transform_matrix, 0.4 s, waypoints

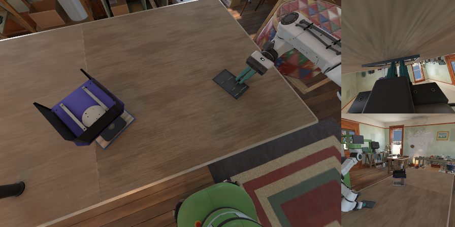R 720 -253 21, -22 79 -57, -96 -27 0, 12. Base. Head -20 68. Camera 495 176 500, 34 -13 -93, -34 -94 0
matrix: 0.157 -0.962 -0.225 0.720 -0.546 -0.274 0.792 -0.253 -0.823 -0.002 -0.568 0.021; gripper: 0.012
base: 0.000 0.000 0.000
head: -0.350 1.195

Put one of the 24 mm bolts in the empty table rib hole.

matrix: 0.157 -0.962 -0.224 0.720 -0.547 -0.274 0.791 -0.253 -0.823 -0.001 -0.569 0.021; gripper: 0.000
head: -0.352 1.194
